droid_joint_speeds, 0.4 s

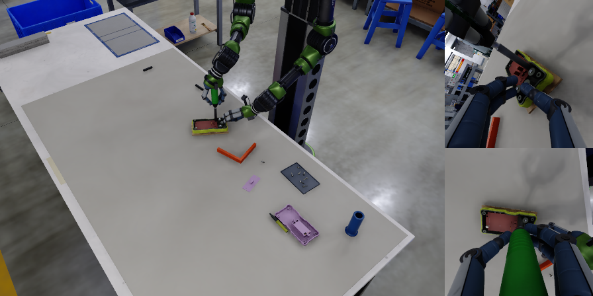R joints -39 4 86 -34 -70 -116, 456 13 902, -1 1 -100, -95 32 2, 21, tips 0 -19 145, 12 18 146, -12 20 146. L joints -5 -14 74 44 -49 -37, 431 72 817, 77 -51 -38, -55 -23 -80, 4, tips 0 11 145, 12 -10 147, -12 -10 147. Torso joints 796. Base. Camera 1236 1101 1995, -42 -55 -73, -80 61 0

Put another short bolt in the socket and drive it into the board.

[0.00, 0.00, 0.00, 0.00, 0.00, 0.00, 0.96, 0.000, 0.000, 0.000, 0.000, 0.000, 0.000, 0.000, 0.000, 0.000, -0.01, 0.02, -0.06, 0.02, 0.03, -0.03, 0.97, 0.000, 0.000, 0.000, 0.000, 0.000, 0.000, 0.000, 0.000, 0.000, 0.000, 0.000, 0.000, 0.000]
